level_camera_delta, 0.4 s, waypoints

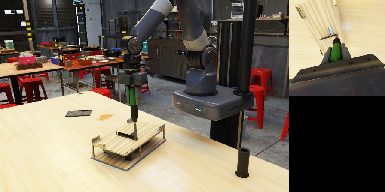R -52 330 1023, 0 100 -2, 84 -1 -54, 30. Base. Camera 1332, -1 29 96, 100 3 0

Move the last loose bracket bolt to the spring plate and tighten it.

R501504499501500501470 B500500500
